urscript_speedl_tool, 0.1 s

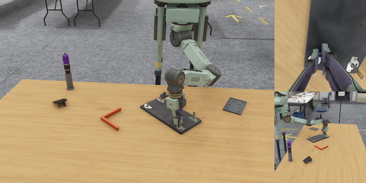R 189 757 1025, 10 99 0, 64 -6 77, 6. Base. Camera 788, 0 50 87, 100 1 0

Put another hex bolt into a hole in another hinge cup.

speedl(in_tool([0.007, -0.006, -0.011, 0.00, 0.00, 0.00]), a=5)
rq_move(255)
set_base([0.000, 0.000, 0.00])
